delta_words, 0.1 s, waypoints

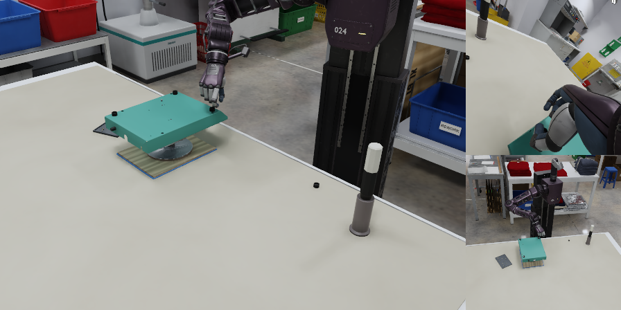R -37 551 1197, 7 100 -4, -26 -2 -96, 16, tips 14 20 90, 14 59 92, 5 37 62, -8 34 56, -18 33 50. Base. Camera 705, 0 51 86, 100 -1 0

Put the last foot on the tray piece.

R right 76 down 2 near 53 tipnear 8 ccw 7 tipright 14 open 1t500500500i500501500m500500500r500500500l500500500 B500501500
